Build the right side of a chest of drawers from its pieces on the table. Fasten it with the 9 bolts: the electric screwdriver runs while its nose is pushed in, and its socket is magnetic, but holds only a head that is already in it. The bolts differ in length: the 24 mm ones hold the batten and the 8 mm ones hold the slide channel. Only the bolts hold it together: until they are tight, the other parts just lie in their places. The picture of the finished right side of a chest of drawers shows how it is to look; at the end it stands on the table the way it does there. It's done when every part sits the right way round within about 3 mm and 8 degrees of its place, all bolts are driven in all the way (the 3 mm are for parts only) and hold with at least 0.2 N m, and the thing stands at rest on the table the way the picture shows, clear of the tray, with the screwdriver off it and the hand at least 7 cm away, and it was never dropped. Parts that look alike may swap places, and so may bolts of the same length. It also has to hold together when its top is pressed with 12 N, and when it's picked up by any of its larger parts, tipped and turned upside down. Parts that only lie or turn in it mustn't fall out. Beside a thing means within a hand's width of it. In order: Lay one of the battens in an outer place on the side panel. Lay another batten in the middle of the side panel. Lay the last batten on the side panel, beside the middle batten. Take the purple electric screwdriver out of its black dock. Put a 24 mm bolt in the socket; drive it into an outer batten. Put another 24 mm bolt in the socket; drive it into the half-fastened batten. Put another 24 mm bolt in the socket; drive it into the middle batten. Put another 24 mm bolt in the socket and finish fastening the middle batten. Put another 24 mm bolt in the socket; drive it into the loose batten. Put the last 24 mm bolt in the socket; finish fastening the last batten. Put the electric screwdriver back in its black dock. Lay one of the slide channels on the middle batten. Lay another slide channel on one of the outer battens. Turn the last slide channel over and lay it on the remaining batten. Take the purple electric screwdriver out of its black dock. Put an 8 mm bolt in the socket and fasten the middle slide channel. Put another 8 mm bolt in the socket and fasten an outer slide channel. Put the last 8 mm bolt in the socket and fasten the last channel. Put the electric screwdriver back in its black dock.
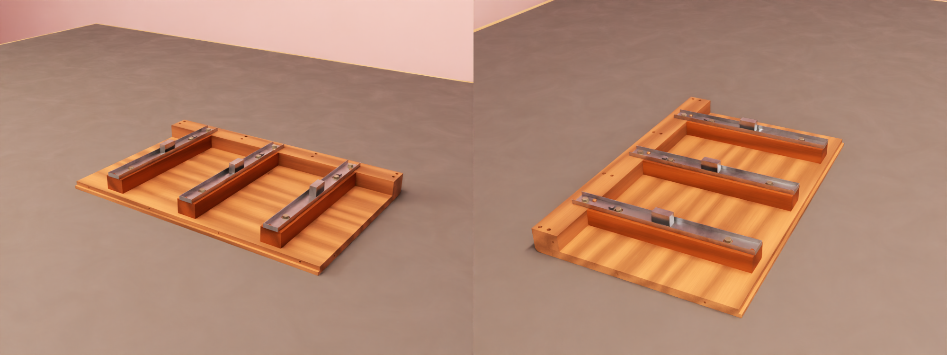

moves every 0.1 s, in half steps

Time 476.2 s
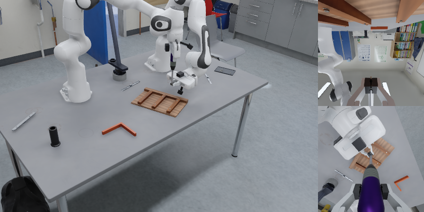C532 R535670647500600500511500401035e420587649 L536713647427509432568500427002e561602735

hold
hold
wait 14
L500502500500500500514
L500502500500500500508
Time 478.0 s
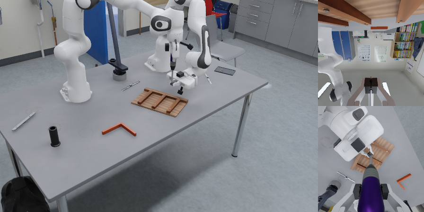C532 R535670647500600500506500400035e420587649 L536713647427509432568500427002e561602735

hold
L500500500
hold
L503500503
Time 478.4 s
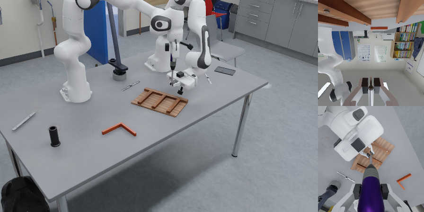C532 R535670647500600500506500400035e420587649 L536713647427509432568500427010e561602735

L507500505
R499496498 L517500514502500499500
R497494500 L527500525500500497503
R490496504 L541502541501502492503
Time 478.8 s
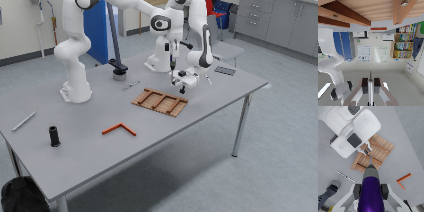C532 R535670647500600500506500400035e420587649 L540713651427511432568499427010e561601737

R481500511 L553504555501504486503
R466508519 L565506566503504476497
R454516526498500501500 L568510579504506468500
R438530535 L568510582504508462500
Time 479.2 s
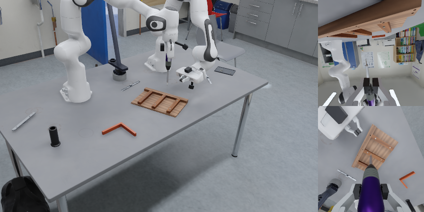C532 R527673652500600499506499400035e415585652 L553715666429525435565488425005e559597744

R426540546 L568512582506510461500
R420544548 L569512580507512459500
R421542547 L575512583507512457500
R429540540500500503500 L579514582509512455500
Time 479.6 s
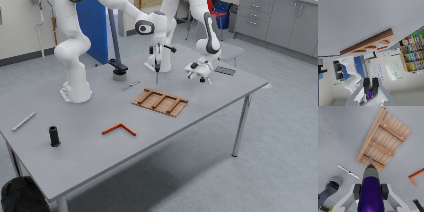C532 R513681660500600499506499400035e404583658 L566717681434545441555475420005e554591751

R438540535 L582518580507514457500
R453540528 L585520577509514458500
R466534522 L587520576510514460500
R481526511 L584516573510514462500
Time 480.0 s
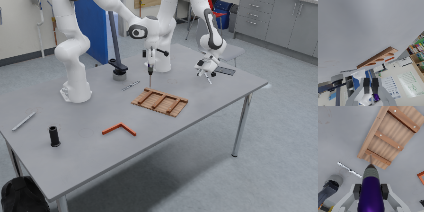C532 R502689666499600499506499400035e399582661 L584720697445567449538466414005e552589756

R492516507 L580514574511514464500
R498508501 L574512579512514465500
L572512586512516465500
L568512592512516468500
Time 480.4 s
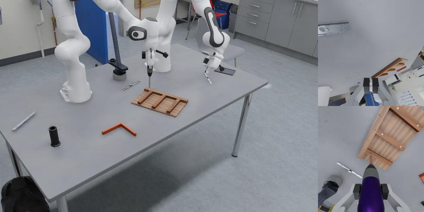C532 R501692667499600499506499400035e400582661 L601723716460583461517466408005e552588760

L565512594514516470500
L564512595515516471500
L564512595516516473500
L565512594516516476500
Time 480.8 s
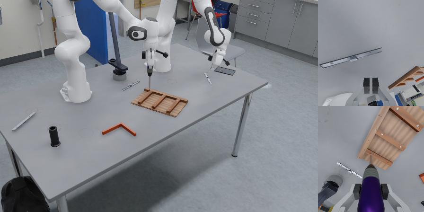C532 R501692667499600499506500400035e400582661 L615726736474593474500473404005e553588763

L563514591514518477500
L566514591514518477500
L568514592516518476500
L570514590516520476500
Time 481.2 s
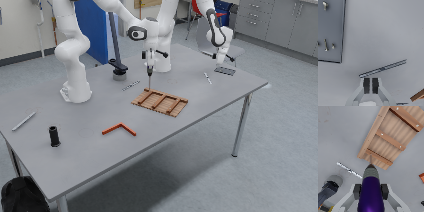C532 R501692667499600499506499400035e400582661 L628728755487598486483484403005e558590765

L566514586516520478500
L558520574513518481500
L549526563511514485500
L533532548509510489500
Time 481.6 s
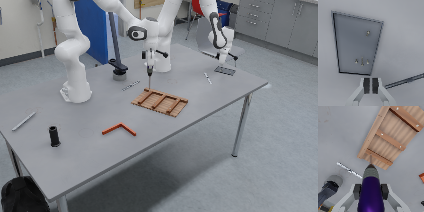C532 R501692667499600499506499400035e400582661 L640732770497600496470495405005e565594766

L523530530506506492500e534520505
L512526514503504495500
L505520506
L501514502
